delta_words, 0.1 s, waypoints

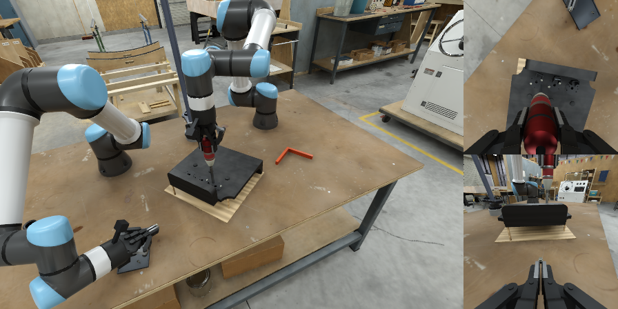R -289 638 419, 55 35 76, 81 1 -59, 2. L -104 459 627, 0 100 0, -93 0 37, 37. Camera 724, -3 63 78, 100 5 0

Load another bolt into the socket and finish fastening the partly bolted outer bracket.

R right 24 up 1 away 30 tipaway 5 ccw 1 tipright 4 close 1 L down 3 tipaway 0 close 10
